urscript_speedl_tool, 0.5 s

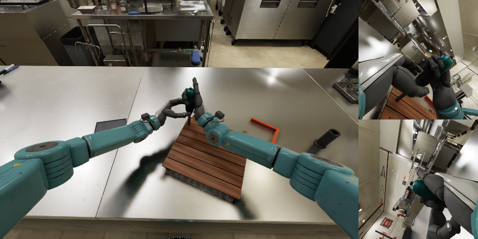R -7 362 466, -90 -39 19, 19 4 98, 0, tips 65 97 78, 20 30 82, 5 25 67. L 35 437 455, 100 -7 -2, -2 0 -100, 48, tips 15 -16 124, 21 -78 125, 4 -80 125. Base. Head 0 48. Camera 591, 0 74 67, 100 0 0

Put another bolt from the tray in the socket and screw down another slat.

speedl(in_tool([0.000, 0.000, 0.000, 0.00, 0.00, 0.00]), a=5) # right
rq_move(255) # right
set_thumb([0.000, 0.000, 0.000]) # right
set_index([0.000, 0.000, 0.000]) # right
set_middle([0.000, 0.000, 0.000]) # right
speedl(in_tool([-0.001, 0.002, 0.008, 0.00, 0.00, 0.00]), a=5) # left
rq_move(171) # left
set_thumb([0.000, -0.010, 0.000]) # left
set_index([0.000, 0.012, 0.000]) # left
set_middle([0.000, 0.014, 0.000]) # left
set_base([0.000, 0.000, 0.000])
set_head([0.00, 0.00])
